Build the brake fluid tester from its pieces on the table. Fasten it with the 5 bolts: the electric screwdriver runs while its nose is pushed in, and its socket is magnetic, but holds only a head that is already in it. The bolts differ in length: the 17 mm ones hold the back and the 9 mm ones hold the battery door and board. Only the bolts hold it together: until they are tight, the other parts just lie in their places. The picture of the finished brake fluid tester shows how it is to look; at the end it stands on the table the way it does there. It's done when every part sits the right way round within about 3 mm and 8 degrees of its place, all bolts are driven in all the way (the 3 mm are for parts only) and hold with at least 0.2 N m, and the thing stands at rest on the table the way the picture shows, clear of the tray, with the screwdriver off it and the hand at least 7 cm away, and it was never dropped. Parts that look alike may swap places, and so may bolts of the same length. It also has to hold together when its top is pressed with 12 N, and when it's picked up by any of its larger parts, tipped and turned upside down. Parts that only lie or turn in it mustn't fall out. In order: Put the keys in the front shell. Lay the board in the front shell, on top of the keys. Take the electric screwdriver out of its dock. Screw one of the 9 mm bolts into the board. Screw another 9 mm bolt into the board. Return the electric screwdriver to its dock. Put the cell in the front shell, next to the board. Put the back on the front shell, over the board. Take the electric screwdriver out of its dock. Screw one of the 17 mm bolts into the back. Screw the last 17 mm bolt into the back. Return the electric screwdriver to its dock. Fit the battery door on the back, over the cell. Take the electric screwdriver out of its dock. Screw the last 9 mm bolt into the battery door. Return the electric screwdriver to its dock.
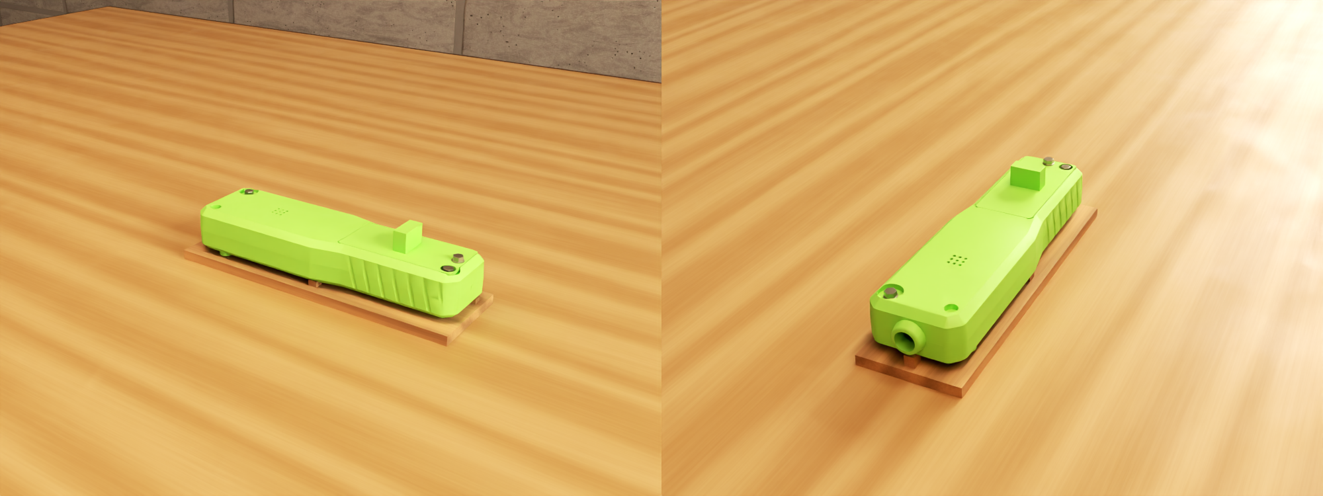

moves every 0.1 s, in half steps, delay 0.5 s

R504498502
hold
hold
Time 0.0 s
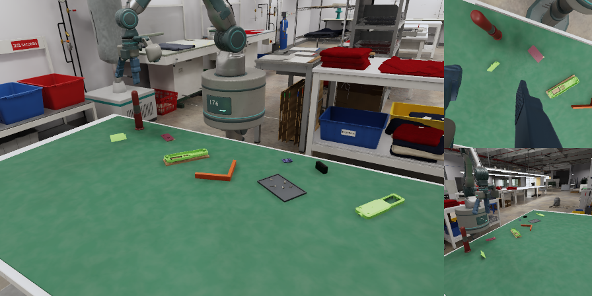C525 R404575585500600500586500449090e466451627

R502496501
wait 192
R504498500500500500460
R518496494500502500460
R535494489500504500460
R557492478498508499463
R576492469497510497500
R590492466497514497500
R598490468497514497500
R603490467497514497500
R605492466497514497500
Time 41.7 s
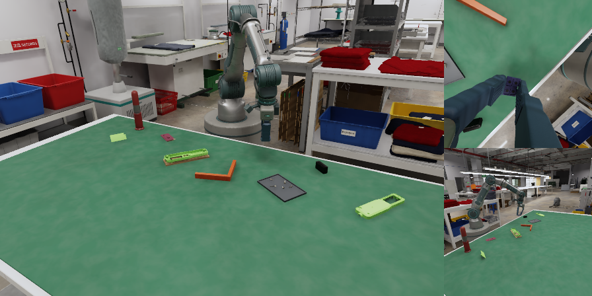C525 R534619533504598522517478596023e517512603

R395498512501538503500
R399498512501540503500
R400498510499540502500
R400496510499540502500
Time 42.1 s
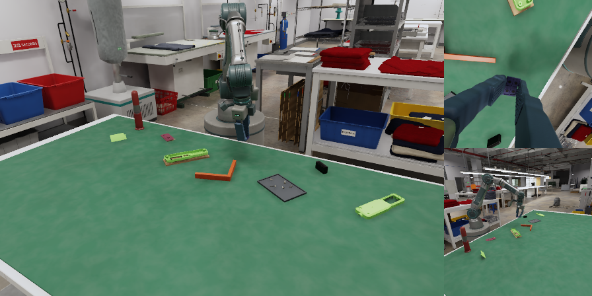C525 R514619534510598520543478587023e507511605

R399494512499540502500
R401500513501540503500
R408516511499536502500
R418540509500532500500
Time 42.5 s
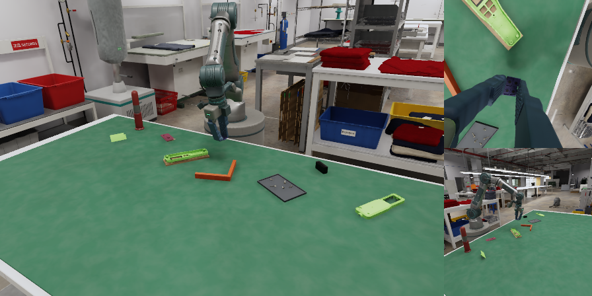C525 R493619536514598517566478572023e498510607

R436556508499524502500
R461560505501516503500
R483550504499508502500
R495538502
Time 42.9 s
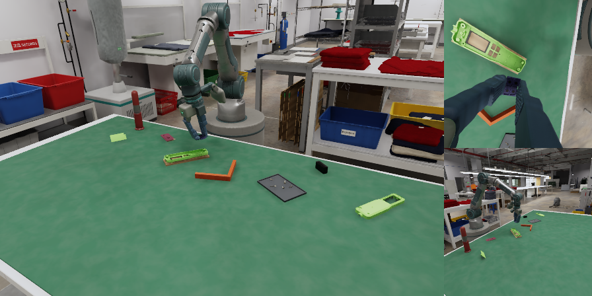C525 R473619538518598512584478550023e490511608

R499524502
hold
hold
R501496503
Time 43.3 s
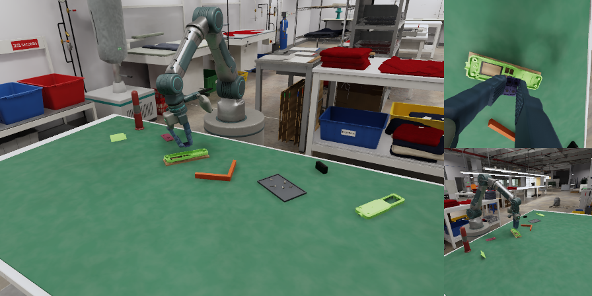C525 R462630539520598509590478537023e483515604

hold
hold
hold
hold
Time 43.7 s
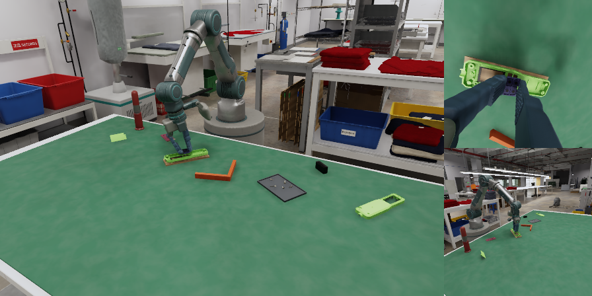C525 R461635539520598509591478536023e482516602

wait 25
R502502501
R504506502
R505508504
R504508506
R502508505
R501508503
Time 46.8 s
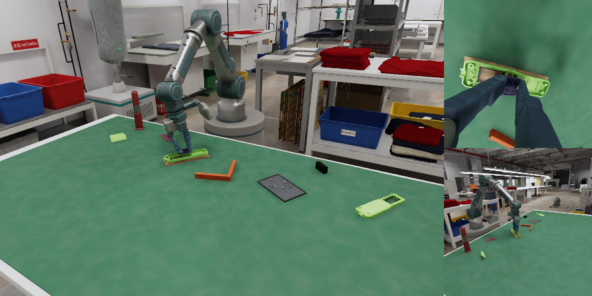C525 R461635539520598509591479536023e482516602

R501508503
R501506503
R500504500
R500502500
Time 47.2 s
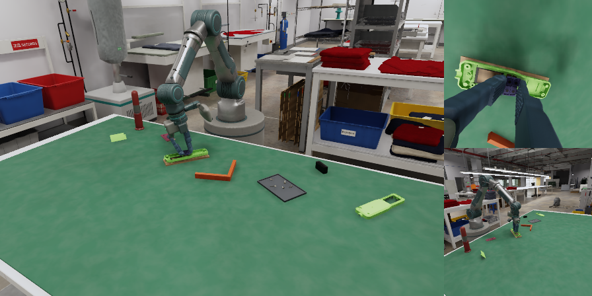C525 R462637539520598509591479536023e482517602

R499502502
R498502504
R499502502
R502502501
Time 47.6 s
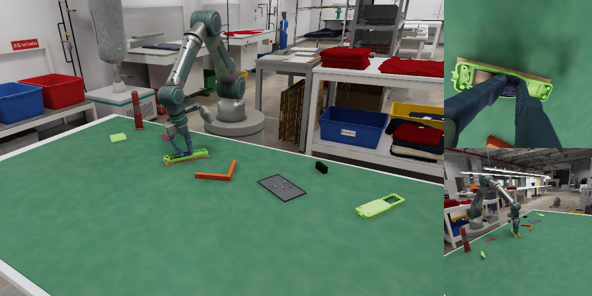C525 R462639539520598509591479537023e482517601

R501498503
hold
hold
hold
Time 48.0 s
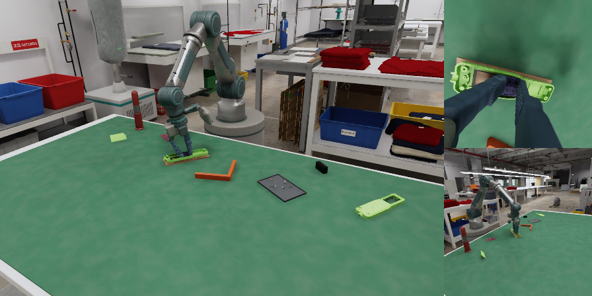C525 R462640539520598509591479537023e482518601

hold
hold
hold
R500498500
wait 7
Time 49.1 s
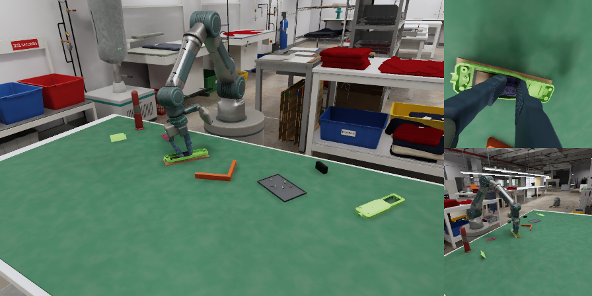C525 R462640539520598509591479536023e482518601

R502498501
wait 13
R501498503500502500503
hold
R501498503500500500500
R500498500
R500496500
R502490501499500502500
R500484500498500506500
R494486500495500511500
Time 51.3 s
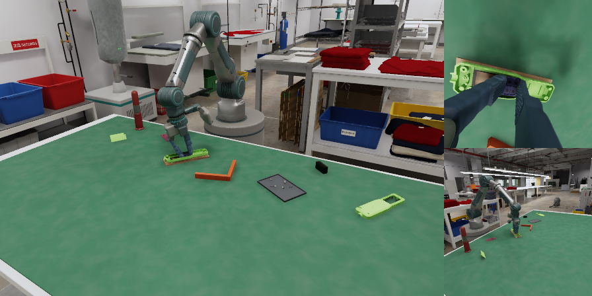C525 R462640539520598509591479536026e482518601

R488492497493500517500
R488494497491500522500
R488492497490500524500
R490494498491500520500
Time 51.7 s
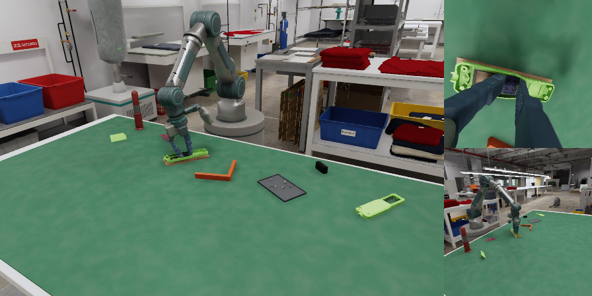C525 R462639539519598508591479536026e483517602

R492496499493500517500
R494502500
R498502499498500506500
R498502499
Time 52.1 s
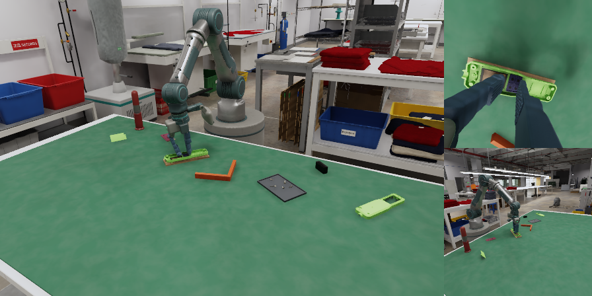C525 R460638538507600503593493537026e486514605

hold
hold
hold
R501498503
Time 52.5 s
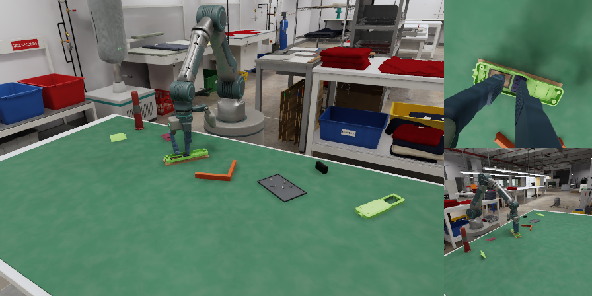C525 R458638538497600500593503537026e488513606

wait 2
R499500502
R499504502
R501504503
R502504501
R502502501
hold
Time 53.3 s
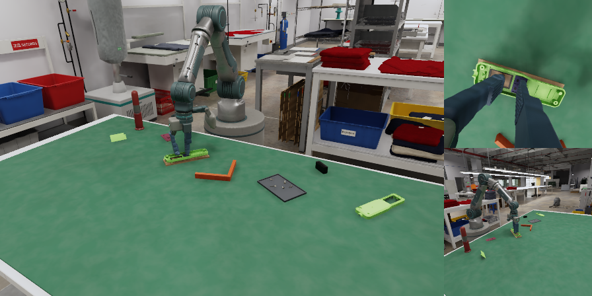C525 R458638537496600499593504537026e488513606

R501502503
R499502502
R499498502
hold
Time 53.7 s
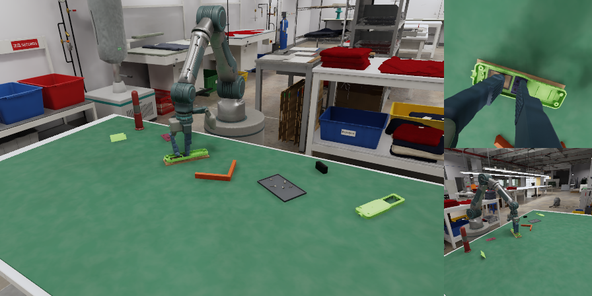C525 R458639537496600499593504537026e488513605

hold
hold
hold
hold
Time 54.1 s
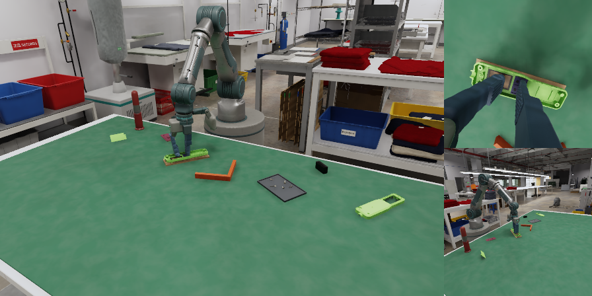C525 R458640537496600499593504537026e488513605

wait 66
R501490503
R502476501
R501460503
R500448504500502500500
R496442514500510500540
